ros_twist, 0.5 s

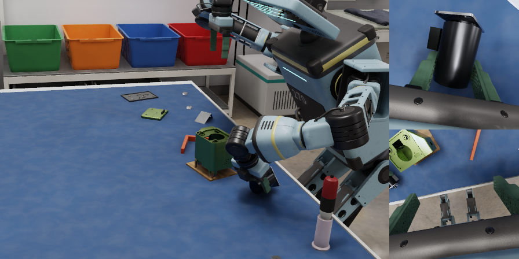R 424 -95 373, 0 3 -100, -2 -100 -3, 110. L 394 253 31, -49 -22 -85, -42 91 1, 48. Base. Camera 1091 1599 807, -31 -88 -37, -95 31 5

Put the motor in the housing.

right_twist: {linear: {x: 0.032, y: 0.008, z: -0.062}, angular: {x: 0.53, y: 0.05, z: -0.30}}
right_gripper: {position: 0.101}
left_twist: {linear: {x: 0.016, y: -0.037, z: 0.156}, angular: {x: -0.05, y: -0.05, z: 0.41}}
left_gripper: {position: 0.038}
cmd_vel: {linear: {x: 0.000, y: 0.000}, angular: {z: 0.000}}
